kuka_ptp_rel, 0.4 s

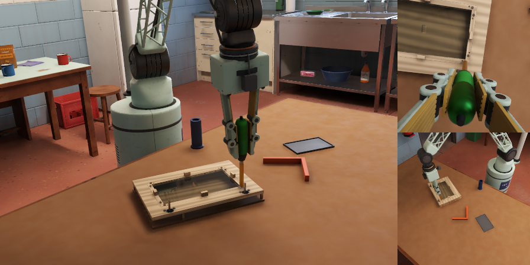R joints 84 34 99 4 51 -1, 123 -744 164, 5 8 -100, 100 6 5, 31. Torso joints 5. Base. Camera -252 -1659 574, 26 90 -35, 95 -29 -5

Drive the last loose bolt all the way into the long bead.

PTP_REL {A1 -2.16, A2 -3.94, A3 7.85, A4 -4.29, A5 -10.94, A6 5.09}
GRIP(20.0)
